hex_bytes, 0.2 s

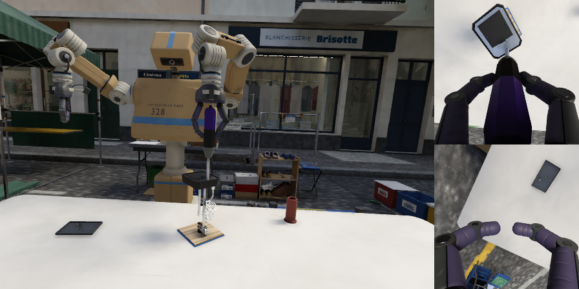R -569 60 827, 0 100 0, 46 0 -89, 14, tips 0 -16 130, 0 15 130. L -22 65 672, 0 100 -6, 99 1 12, 27, tips 0 23 145, 0 -20 145. Base. Camera 409, 1 14 99, 100 -4 0

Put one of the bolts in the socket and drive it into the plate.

800800800800800800E18800800800800800800800800800800800800E6F800800800800800800800800800
